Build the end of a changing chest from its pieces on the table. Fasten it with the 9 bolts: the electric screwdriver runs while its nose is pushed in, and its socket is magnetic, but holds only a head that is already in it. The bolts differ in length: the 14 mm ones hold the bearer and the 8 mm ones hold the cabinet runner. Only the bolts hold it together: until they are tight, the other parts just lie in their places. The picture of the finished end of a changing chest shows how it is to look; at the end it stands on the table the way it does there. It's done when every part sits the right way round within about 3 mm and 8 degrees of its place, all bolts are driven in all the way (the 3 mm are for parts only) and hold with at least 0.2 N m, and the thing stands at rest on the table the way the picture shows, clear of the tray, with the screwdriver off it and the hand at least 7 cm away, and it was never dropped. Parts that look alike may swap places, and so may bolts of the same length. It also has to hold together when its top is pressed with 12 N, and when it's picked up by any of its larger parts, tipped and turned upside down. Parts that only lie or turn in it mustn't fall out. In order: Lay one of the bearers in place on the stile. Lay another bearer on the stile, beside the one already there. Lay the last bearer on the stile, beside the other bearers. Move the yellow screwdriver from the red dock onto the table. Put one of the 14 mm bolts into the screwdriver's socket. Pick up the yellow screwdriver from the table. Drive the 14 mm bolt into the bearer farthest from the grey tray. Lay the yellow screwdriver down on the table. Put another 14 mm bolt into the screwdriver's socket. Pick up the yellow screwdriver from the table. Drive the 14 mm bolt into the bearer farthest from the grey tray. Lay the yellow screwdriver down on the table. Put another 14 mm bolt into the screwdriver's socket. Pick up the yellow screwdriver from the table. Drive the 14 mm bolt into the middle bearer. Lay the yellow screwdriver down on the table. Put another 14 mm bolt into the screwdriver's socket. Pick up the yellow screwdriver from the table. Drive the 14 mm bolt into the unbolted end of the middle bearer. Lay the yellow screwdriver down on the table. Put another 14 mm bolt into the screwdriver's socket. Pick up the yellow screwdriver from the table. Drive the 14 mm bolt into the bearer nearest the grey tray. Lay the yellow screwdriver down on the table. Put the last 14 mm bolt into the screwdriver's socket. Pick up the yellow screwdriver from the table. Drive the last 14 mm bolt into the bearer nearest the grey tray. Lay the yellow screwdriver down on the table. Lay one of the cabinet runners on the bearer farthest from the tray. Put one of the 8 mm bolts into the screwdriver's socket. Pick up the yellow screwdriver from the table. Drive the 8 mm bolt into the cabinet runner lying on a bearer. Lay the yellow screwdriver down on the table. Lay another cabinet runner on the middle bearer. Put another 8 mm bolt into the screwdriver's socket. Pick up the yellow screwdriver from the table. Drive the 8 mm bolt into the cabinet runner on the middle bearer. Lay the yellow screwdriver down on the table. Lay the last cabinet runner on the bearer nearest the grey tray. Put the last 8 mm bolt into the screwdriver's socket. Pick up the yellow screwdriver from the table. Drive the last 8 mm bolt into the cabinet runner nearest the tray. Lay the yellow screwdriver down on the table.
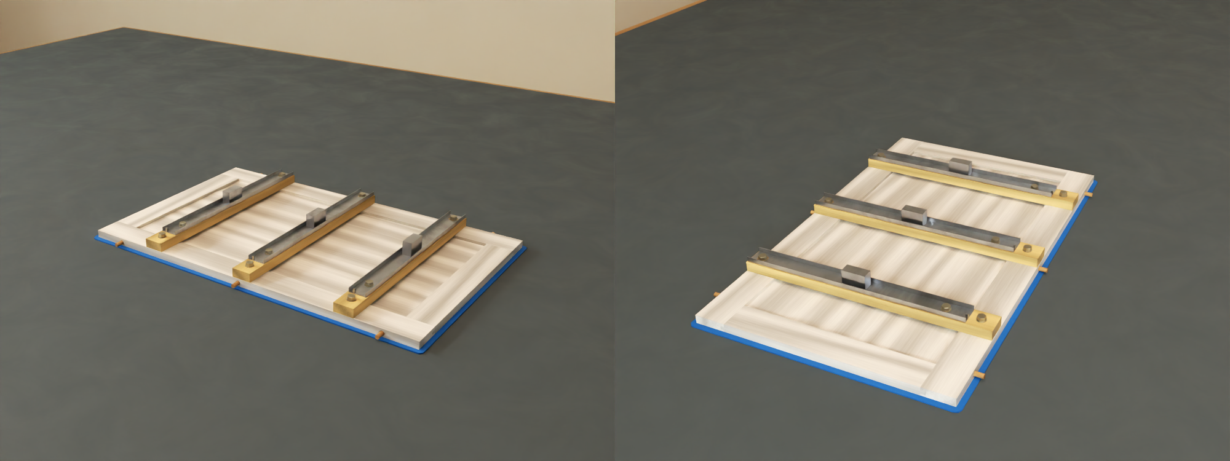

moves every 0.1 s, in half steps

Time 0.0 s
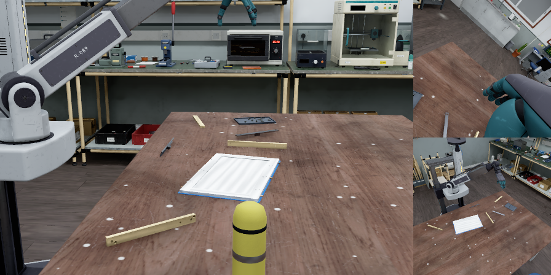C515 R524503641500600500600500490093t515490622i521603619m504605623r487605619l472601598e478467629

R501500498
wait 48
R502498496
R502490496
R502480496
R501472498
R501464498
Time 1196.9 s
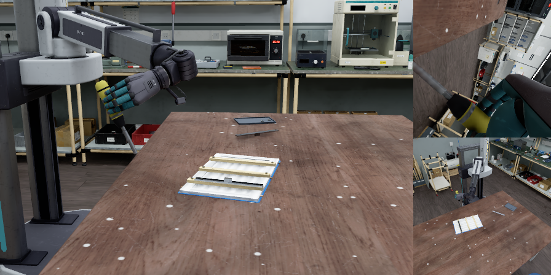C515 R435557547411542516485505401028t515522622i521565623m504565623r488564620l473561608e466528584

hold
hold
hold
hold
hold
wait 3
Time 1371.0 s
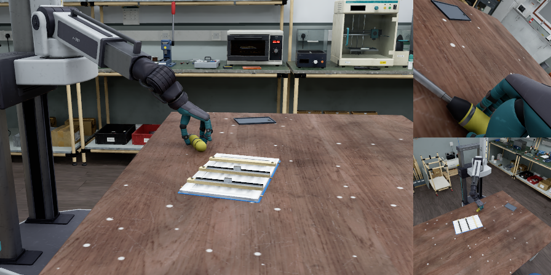C515 R490594597500600500595500530031t515519623i521566623m504565623r487565620l472577607e447537601

Rt501509498i499494499m500499499r500497499l500492501
Rt501513497i499494499l501490500
Rr500498500l501489500
Ri500493498m500497499l500490500
hold
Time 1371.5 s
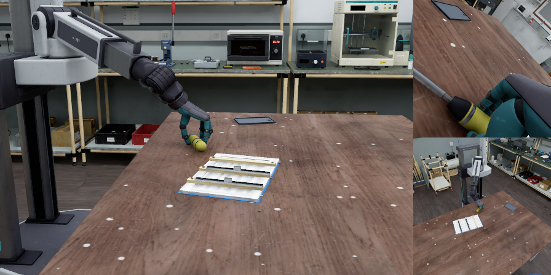C515 R489594597500600500595500530030t515521622i521565623m504566623r487566620l472563608e447537601

Rr501496499
Rt501518495i500489498m500495499r501495499
Rt503531489i499483496m501492497r501494498
Rt504540483i499477493m501489496r500493498
Rr500492498
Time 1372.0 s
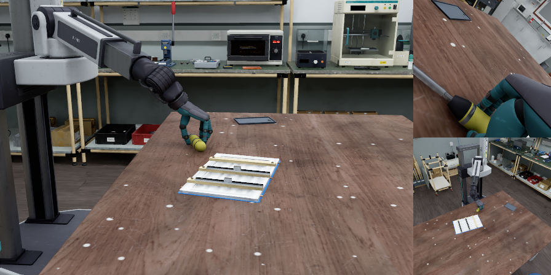C515 R489594597500600500595500530028t515522622i522565623m504565623r487565620l472561608e447537601

Rt504539483i499475492m500488496l501498500
hold
Rt504540482i497476492m500489496
Rt503541482
Rl499500500
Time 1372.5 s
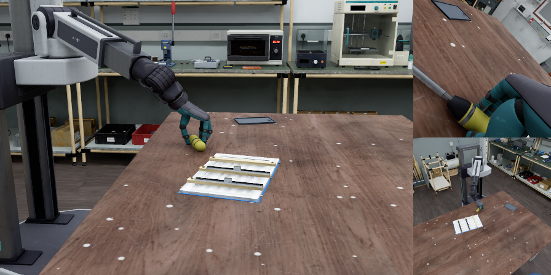C515 R489594597500600500595500530028t516521622i522564623m504564623r487564620l473560608e447537601

Rr501493498
hold
Rm501490496
hold
Rl501500500
hold
hold
Rt503541482l500499500
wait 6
Rt502541481l501500500
hold
hold
Rt502540482
hold
hold
hold
hold
hold
R503496499t501537485i498479494m500492497
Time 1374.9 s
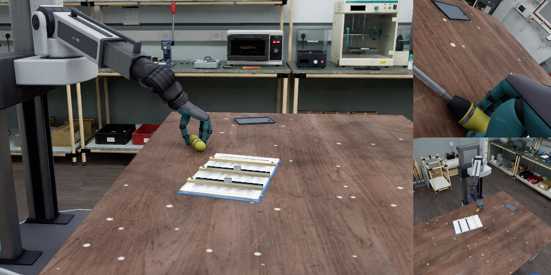C515 R489594597500600500595500530028t516521622i522564623m504564623r488564620l473560608e447537601

R503488499t500534486i498480494r501494498
R506476505t500532488i498481494m500493497l499499500
R514462512t500531489i499483495m500493498
R525454522499498502500t501530490i499485496m500494498r500495498
R536458532t500529490i500485496l501500500
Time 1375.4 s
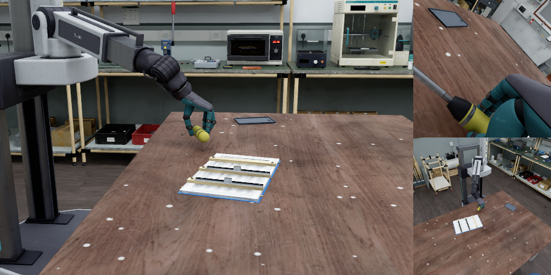C515 R492587599500600500595500531028t515521622i521564623m504564623r488564620l472559608e450531603

R544476538502496501500m501495498
R547500540t500528491r501496499
R543522535
R533536528500498500500t500527491m500494498
R520534514
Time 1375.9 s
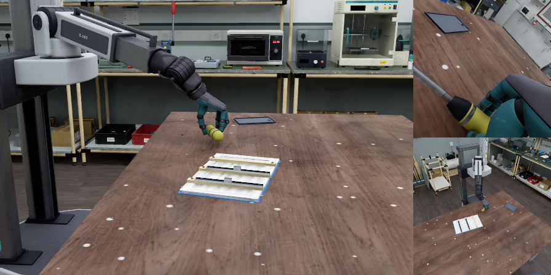C515 R503590609499600500594501533028t515521622i521564623m504565623r488565620l473560608e459533610

R508522506
R502510501
R500504500
hold
Ri499485496
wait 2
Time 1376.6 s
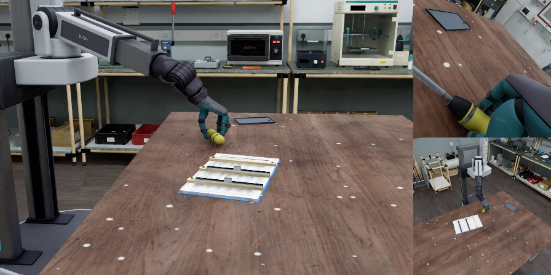C515 R504592609499600500594500533028t515521622i521565623m504565623r488565620l473560608e460536611

Rt500526492
hold
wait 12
R502500501
R500502500
R499502502
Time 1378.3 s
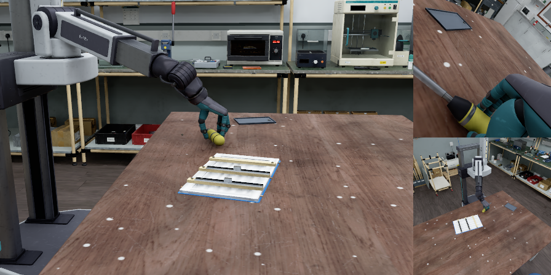C515 R504593609499600500594500533028t515521622i521564623m504565623r488564620l473560608e460536611

R499502502
R501504503
R502504501
R500502500500502500500
R500502500
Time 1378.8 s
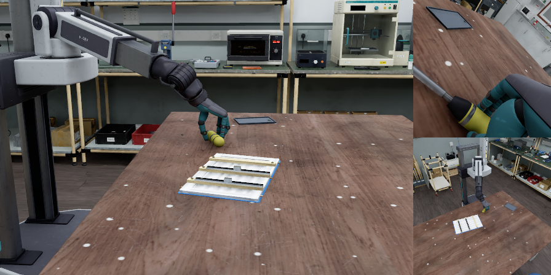C515 R504594609499600500594500533028t515521622i521564623m504565623r488564620l473560608e460537611

R500502500
R500498500
Rl500499500
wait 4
Rt501525493i500486497l500501500
R503500499t500512497i500493499m500497499r500498499l500499500
Rt500499500i499500500m500501500r500501500l500499500
Ri499501500l500501500
Ri500501500
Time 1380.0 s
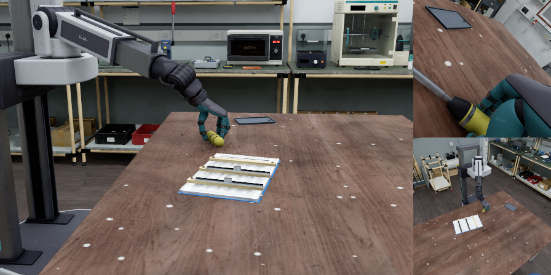C515 R504594609499600500595500533032t515518622i521565623m504566623r488565620l473560608e460537611

Rt500500499i500501500m500501500r500501500l500502500
Rt500499500i500502500m500502500r500502500l500502500
R500500500t500496500i500507500m500506500r500506500l501505500
Rt500496500i500511500m500509500r500510500l500509500
Rt500499500i500508500l500510500
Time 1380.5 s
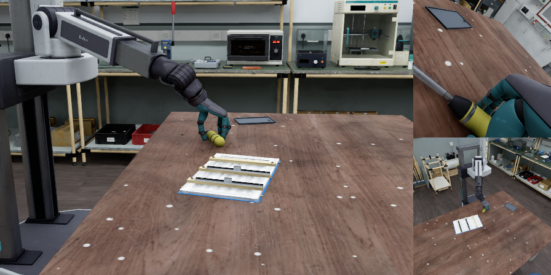C515 R504594609499600500595500533043t515515622i521574624m504573623r488573620l474568608e460537611

Rt500503500l499511499
Rt500504500i500500499l499508499
Rt500505500i500499500m500499500r500499500l499504500
Rt501500500i500502500m500503500r500502500l500504499
Rt500495500i500506500m500506500r500506500l500507499
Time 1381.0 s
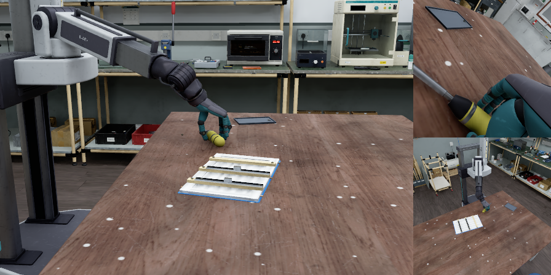C515 R504594609499600500595500533042t515519622i521576623m504576623r488576620l473578607e460537611

Rt500493500i500507500m500508500r500508500l500508498
Rt500494500
hold
hold
R500498500
R502492501
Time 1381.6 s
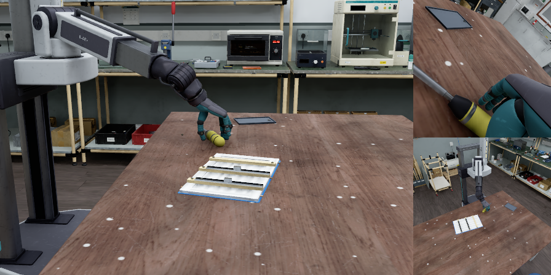C515 R503594609499600500595500533056t515512622i521583623m504583623r488583620l473585606e460537611

R503482499
R501472498
R500466500500502500500
R500462500
R501466498498502499500
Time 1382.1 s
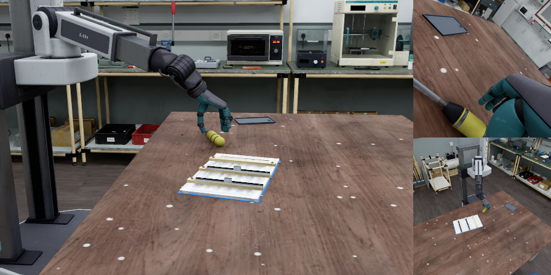C515 R504587609500600500595500532056t515512622i521583623m504583623r488584620l473585606e459531612

R501476498
R503488499500502500500
R502496501
R502500501
hold
hold
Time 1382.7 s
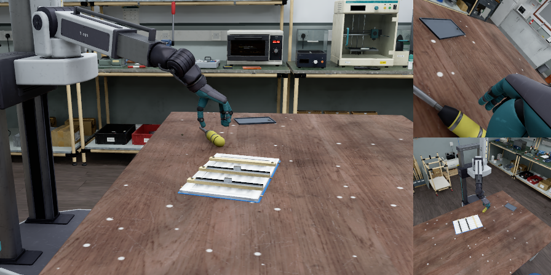C515 R504583609500600500595500530056t515512622i521583623m504583623r488584620l473585606e459528612

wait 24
R500498500
R500492500
R503484499
R503476499
R500474500
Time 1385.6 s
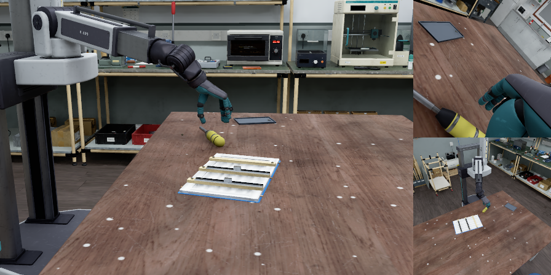C515 R504580609500600500595500530056t515512622i521583623m504583623r488584620l473585606e459525612

R500478500
R501486498
hold
R502500501
hold
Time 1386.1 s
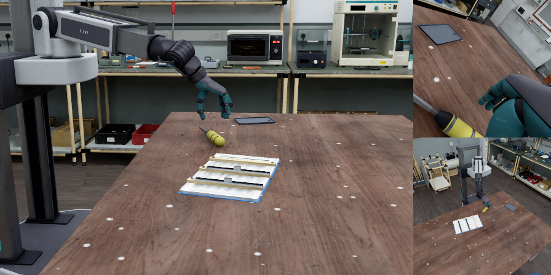C515 R504576609500600500595500530056t515512622i521583623m504583623r488584620l473585606e459522612

hold
hold
B498501500
B489507500
B478513500
B472516500
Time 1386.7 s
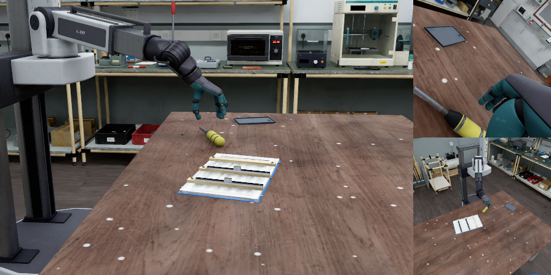C515 R500577612500600500595500530056t515512622i521583623m504583623r488584620l473585606e455522615

B477513500
B488507500
hold
hold
hold
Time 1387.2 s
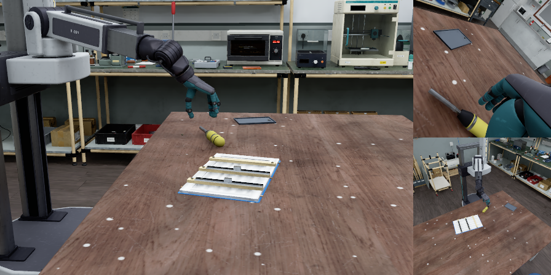C515 R494577616500600500595500530056t515512622i521583623m504583623r488584620l473585606e449522619

hold
hold
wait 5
Ri500501500
Rt500497500i500504499m500495499r500499499
Rt500490501i498511498m501479492r500485497l501493501
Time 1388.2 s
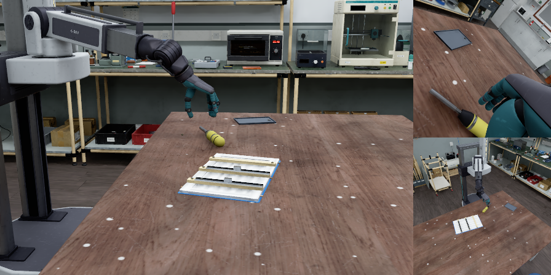C515 R493576616500600500595500530056t515512622i521584623m504582623r488583620l473585606e449522619

Rt500483500i496516496m502463479r501465485l504472498
Rt500481500i495516496m502463470r502456470l507457485
Ri496511497m502476477r503464464l508458469
Rr502481473l507474468
Rt500498499m500495492r501493486l504490478
